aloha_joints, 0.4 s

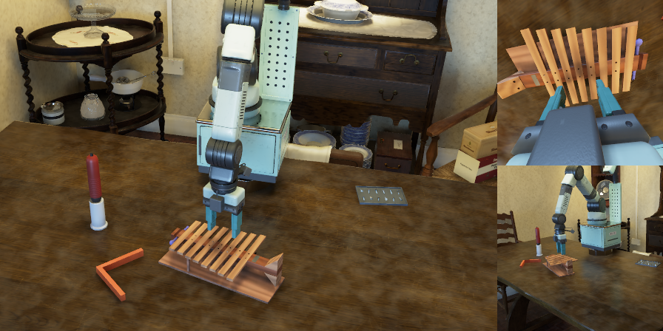R joints -16 44 -8 116 18 21 7, 424 41 107, 1 2 -100, -25 -97 -2, 60. Camera 1684 339 1072, -84 -16 -51, -21 98 4
[-0.274, 0.762, -0.141, 2.023, 0.315, 0.372, 0.123, 0.64]

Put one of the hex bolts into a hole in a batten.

[-0.399, 0.672, -0.153, 2.130, 0.308, 0.355, 0.181, 0.77]
